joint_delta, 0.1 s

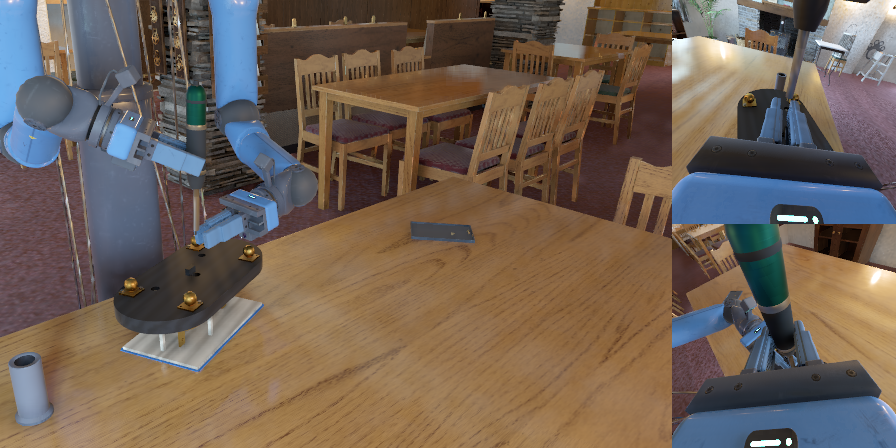R joints 3 -10 129 58 -84 126, 437 -43 297, 39 82 -41, 90 -43 0, 30. L joints -7 -8 93 82 -68 89, 434 -30 168, 25 -96 -15, -97 -26 1, 12. Torso joints 724. Base. Camera 1291 -403 573, -74 55 -38, 58 81 3

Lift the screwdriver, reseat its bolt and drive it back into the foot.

R501500501501500500470 B500500500
